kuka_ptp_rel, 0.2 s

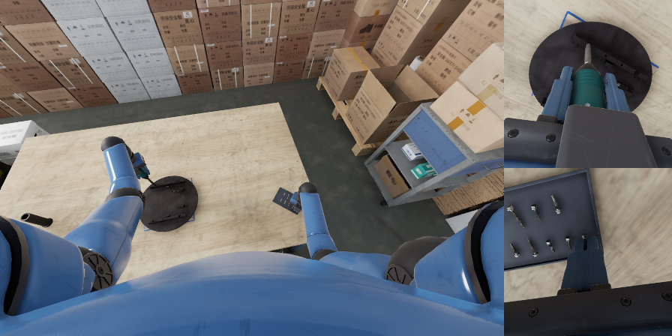R joints 5 0 72 0 -73 -152, 405 -241 28, -2 1 -100, -54 -84 0, 2. L joints 33 36 47 0 -83 -3, 546 516 178, 0 0 -100, 50 -87 0, 36. Torso joints 844. Base. Camera 96 -2 993, 50 -1 -87, -2 -100 0

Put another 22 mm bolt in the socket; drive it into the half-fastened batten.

R: PTP_REL {A1 -0.88, A2 -1.41, A3 4.81, A4 -0.39, A5 -2.79, A6 5.35}
R: GRIP(0.2)
L: PTP_REL {A1 0.03, A2 0.16, A3 -0.67, A4 -0.01, A5 0.49, A6 -0.03}
L: GRIP(26.6)
